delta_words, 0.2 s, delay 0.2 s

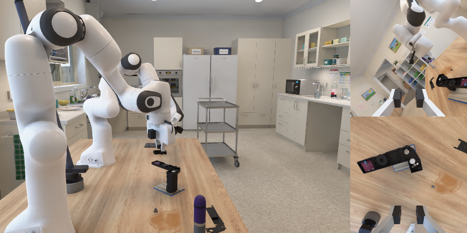R -63 308 1051, 0 100 1, 50 1 -87, 24. L -33 281 1344, 4 -34 -94, -58 76 -30, 22. Camera 524, 0 16 99, 100 0 0

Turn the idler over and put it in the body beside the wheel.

R left 11 up 20 near 95 cw 10 close 12 L right 0
